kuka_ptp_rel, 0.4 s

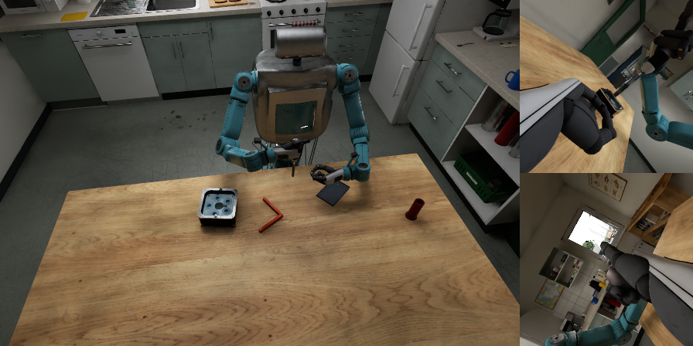R joints 48 23 -23 96 126 -67 44, 448 -40 1126, -68 68 28, 69 72 -9, 0, tips 67 95 79, 21 31 70, 5 32 60. L joints 34 17 -23 84 108 -72 14, 454 11 922, -62 -78 -2, -78 62 6, 0, tips 18 -41 106, 19 -53 108, 7 -45 63. Torso joints 251. Base. Camera 1314 -293 1902, -66 6 -75, 12 99 -3

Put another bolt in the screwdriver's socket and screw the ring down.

R: PTP_REL {A1 9.79, A2 -8.12, A3 -6.68, A4 -4.12, A5 -2.81, A6 3.29, A7 4.80}
L: PTP_REL {A1 0.70, A2 -7.53, A3 4.13, A4 -15.87, A5 7.62, A6 -2.93, A7 -11.68}
